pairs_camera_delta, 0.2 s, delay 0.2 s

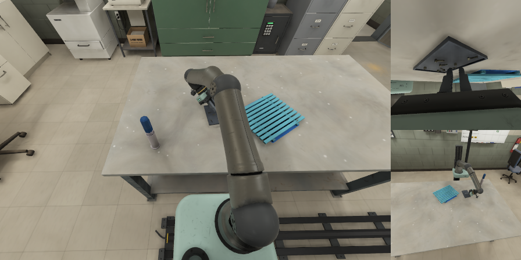R 119 -124 873, 63 73 28, 57 -67 47, 13. Base. Camera 674, 0 -57 -82

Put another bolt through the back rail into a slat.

position x=+0 y=+4 z=+6
